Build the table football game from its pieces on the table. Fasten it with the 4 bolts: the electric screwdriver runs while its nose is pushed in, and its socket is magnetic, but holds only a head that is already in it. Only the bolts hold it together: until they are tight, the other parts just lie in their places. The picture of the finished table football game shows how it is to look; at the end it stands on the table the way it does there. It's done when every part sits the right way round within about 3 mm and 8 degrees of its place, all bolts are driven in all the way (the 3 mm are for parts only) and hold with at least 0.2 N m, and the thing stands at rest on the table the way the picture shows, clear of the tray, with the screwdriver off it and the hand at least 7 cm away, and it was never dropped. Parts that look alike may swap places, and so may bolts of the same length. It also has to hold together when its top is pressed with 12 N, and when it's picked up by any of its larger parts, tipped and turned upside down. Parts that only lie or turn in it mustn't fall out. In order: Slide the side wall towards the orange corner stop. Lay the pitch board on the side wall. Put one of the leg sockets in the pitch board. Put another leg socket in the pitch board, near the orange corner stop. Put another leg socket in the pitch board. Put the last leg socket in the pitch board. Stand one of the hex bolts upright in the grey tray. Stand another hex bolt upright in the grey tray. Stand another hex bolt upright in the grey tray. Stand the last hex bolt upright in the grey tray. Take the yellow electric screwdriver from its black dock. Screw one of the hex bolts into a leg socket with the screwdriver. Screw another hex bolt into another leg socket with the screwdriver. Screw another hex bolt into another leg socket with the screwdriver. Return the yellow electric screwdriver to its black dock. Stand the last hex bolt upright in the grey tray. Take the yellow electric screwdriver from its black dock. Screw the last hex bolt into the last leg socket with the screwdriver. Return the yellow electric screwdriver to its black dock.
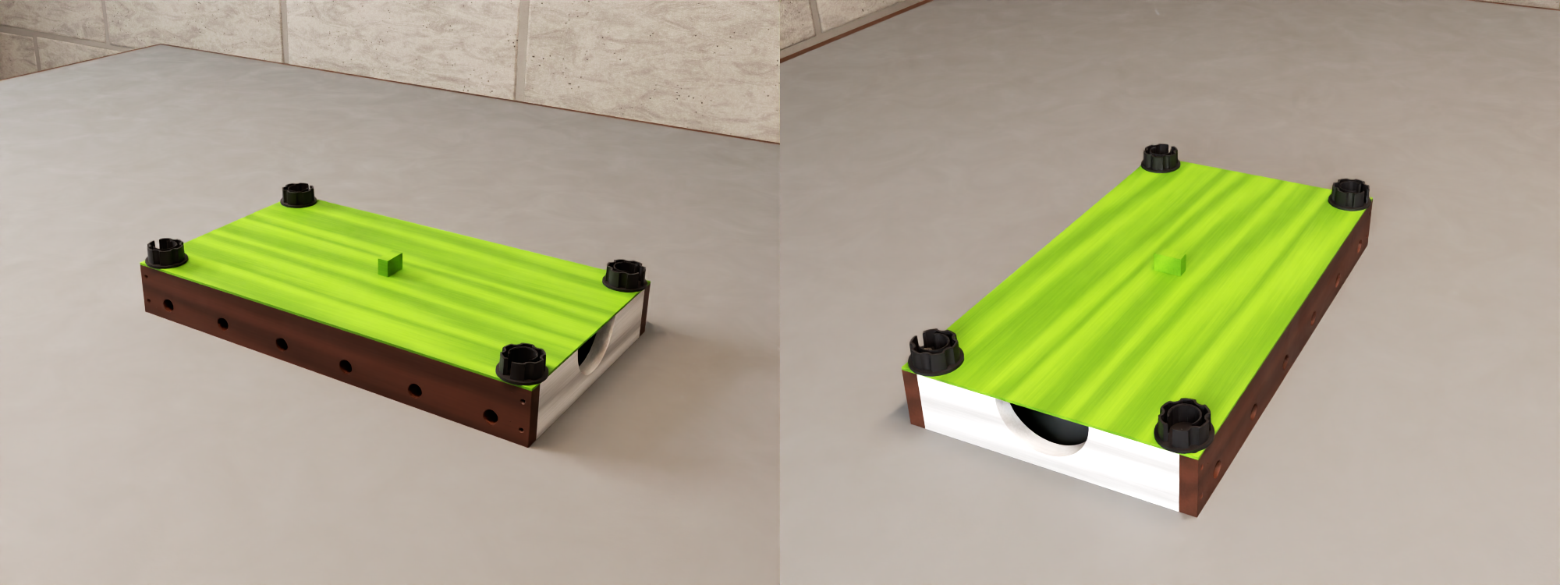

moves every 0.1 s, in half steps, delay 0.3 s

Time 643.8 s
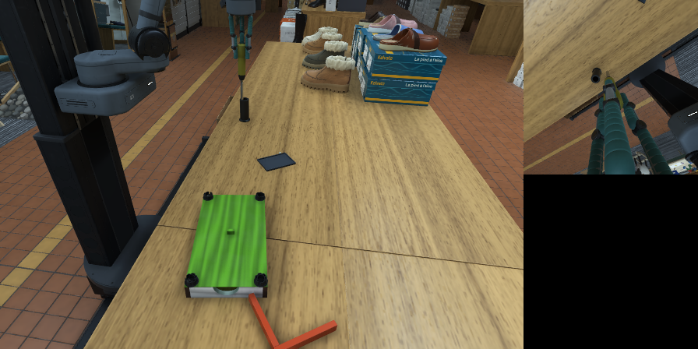C534 R476578562500600500500500400034e428492530

R500496513
hold
R500498500
hold
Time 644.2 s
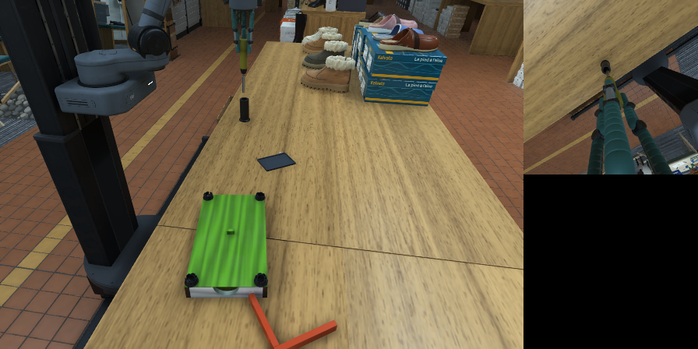C534 R476577576500600499499499400034e431496540

hold
hold
hold
R500498500498500499500
hold
